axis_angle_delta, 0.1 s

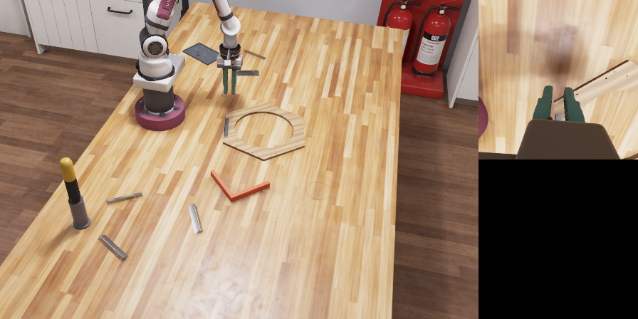R 216 115 73, 0 -1 -100, 100 8 0, 15. Camera 603 -1361 1107, -17 73 -66, 97 25 2

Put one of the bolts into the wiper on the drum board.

position: -1.8 5.5 0.9; rotation: 0.21 0.17 -0.96 5.3; gripper: 1.1
